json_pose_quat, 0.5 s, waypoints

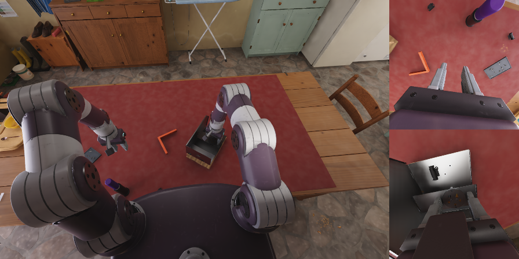R 481 -183 835, 0 1 -100, -62 -78 -1, 62. L 402 288 1006, 0 0 -100, 0 100 0, 37. Base. Camera 13 -9 1711, 53 -7 -84, -13 -99 0
{"right": {"position": [0.481, -0.183, 0.835], "rotation": [0.004, -0.944, 0.329, 0.001], "gripper": 0.062}, "left": {"position": [0.402, 0.288, 1.006], "rotation": [0.002, 0.001, -1.000, 0.000], "gripper": 0.037}, "base": [0.000, 0.000, 0.000]}

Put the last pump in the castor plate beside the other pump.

{"right": {"position": [0.481, -0.183, 0.895], "rotation": [0.003, -0.944, 0.330, 0.001]}}
